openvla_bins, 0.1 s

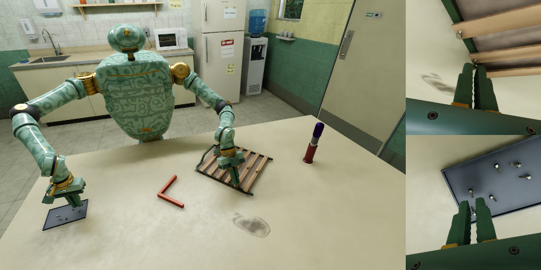R -513 280 791, 3 83 56, -97 16 -19, 9. L 145 202 853, 25 96 10, 90 -27 34, 5. Base. Camera 692, -3 -83 -55

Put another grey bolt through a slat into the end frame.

128 128 128 128 128 128 22 128 129 128 128 128 128 11 128 128 128
